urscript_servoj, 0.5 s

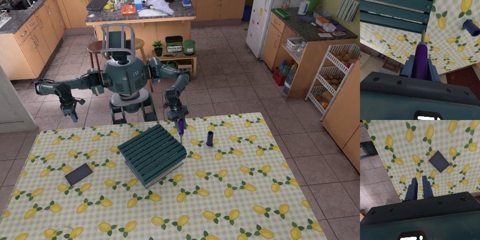R joints 134 67 -107 102 -68 110 -43, 390 -351 351, 0 0 -100, 99 -17 0, 14. L joints 108 24 -91 57 -97 90 -130, 653 212 335, 37 11 -92, -30 95 0, 31. Torso joints 342. Base. Camera 1519 -70 1283, -69 22 -70, 32 95 -2
servoj([2.3391, 1.1651, -1.8610, 1.7884, -1.1831, 1.9134, -0.7538]) # right
rq_move(223) # right
servoj([1.8891, 0.4158, -1.5855, 0.9955, -1.6919, 1.5726, -2.2720]) # left
rq_move(184) # left
set_torso([0.342])
set_base([0.000, 0.000, 0.0000])

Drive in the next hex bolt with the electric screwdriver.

servoj([2.3398, 1.1664, -1.8609, 1.7898, -1.1831, 1.9138, -0.7535]) # right
servoj([1.9184, 0.4518, -1.5708, 1.1001, -1.6693, 1.6228, -2.2083]) # left
rq_move(253) # left
